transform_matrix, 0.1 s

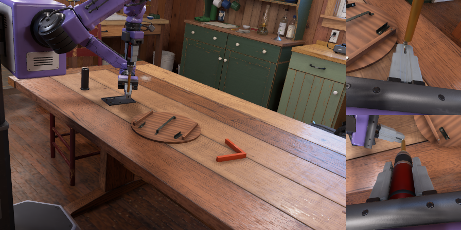R 470 -56 267, 0 0 -100, 4 -100 0, 31. L 478 -44 88, -48 -81 -32, -86 51 0, 2. Base. Camera -372 -1288 639, 62 68 -38, 76 -63 12
right matrix: 0.999 0.037 -0.002 0.470 0.037 -0.999 0.004 -0.056 -0.002 -0.004 -1.000 0.267; gripper: 0.031
left matrix: -0.166 -0.859 -0.485 0.478 -0.276 0.512 -0.813 -0.044 0.947 -0.001 -0.322 0.088; gripper: 0.002
base: 0.000 0.000 0.000

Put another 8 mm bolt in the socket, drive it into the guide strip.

right matrix: 0.999 0.038 -0.002 0.470 0.038 -0.999 0.004 -0.056 -0.002 -0.004 -1.000 0.268; gripper: 0.000
left matrix: -0.166 -0.858 -0.485 0.476 -0.275 0.513 -0.813 -0.045 0.947 -0.001 -0.321 0.091; gripper: 0.003
